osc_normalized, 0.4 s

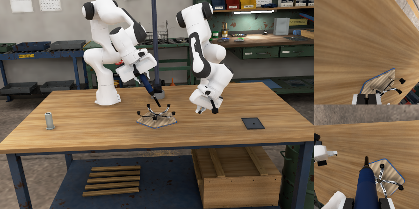R 587 -67 1070, -1 44 -90, 0 -90 -44, 31. L 560 224 866, 0 -55 -84, 45 -75 49, 3. Camera 2078 5 1493, -93 -1 -36, 1 100 -4

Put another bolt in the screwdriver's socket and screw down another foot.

[-0.001, 0.000, 0.002, 0.000, 0.000, 0.000, 1.00, 0.037, -0.303, 0.041, -0.151, 0.349, 0.476, 1.00]
